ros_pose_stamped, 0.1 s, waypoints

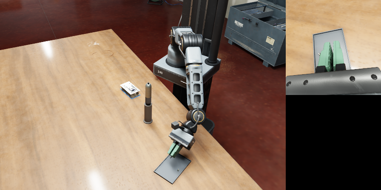R 647 359 65, 85 -4 -53, -4 -100 1, 5. Base. Camera 1279 721 934, -61 -50 -61, -63 77 0
pose: {position: {x: 0.6471, y: 0.3594, z: 0.0652}, orientation: {x: 0.874, y: -0.016, z: 0.486, w: 0.013}}
gripper: {position: 0.0052}
base: {forward: 0.0000, left: 0.0000, turn_left: 0.000}

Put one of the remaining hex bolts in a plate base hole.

pose: {position: {x: 0.6747, y: 0.2786, z: 0.1152}, orientation: {x: 0.871, y: -0.104, z: 0.476, w: 0.063}}
gripper: {position: 0.0051}
